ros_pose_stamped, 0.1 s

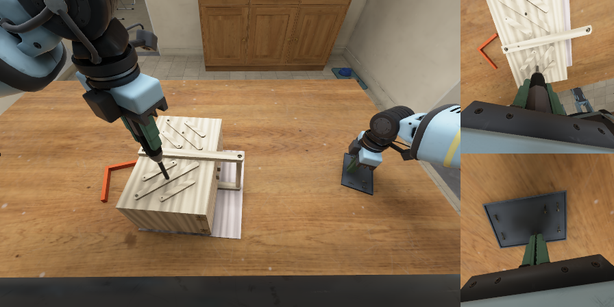R 543 -413 27, 0 0 -100, -94 35 0, 2. L 418 149 314, 0 0 -100, -50 -86 0, 29. Base. Camera 179 -1 568, 62 0 -78, -1 -100 0
right_pose: {position: {x: 0.5434, y: -0.4134, z: 0.0274}, orientation: {x: -0.572, y: 0.820, z: -0.001, w: 0.001}}
right_gripper: {position: 0.0017}
left_pose: {position: {x: 0.4182, y: 0.1489, z: 0.3135}, orientation: {x: -0.965, y: 0.261, z: -0.002, w: 0.001}}
left_gripper: {position: 0.0294}
base: {forward: 0.0000, left: 0.0000, turn_left: 0.000}

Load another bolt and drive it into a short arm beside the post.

right_pose: {position: {x: 0.5439, y: -0.4133, z: 0.0273}, orientation: {x: -0.572, y: 0.820, z: -0.001, w: 0.001}}
right_gripper: {position: 0.0005}
left_pose: {position: {x: 0.4184, y: 0.1489, z: 0.3079}, orientation: {x: -0.965, y: 0.262, z: 0.000, w: 0.000}}
left_gripper: {position: 0.0002}
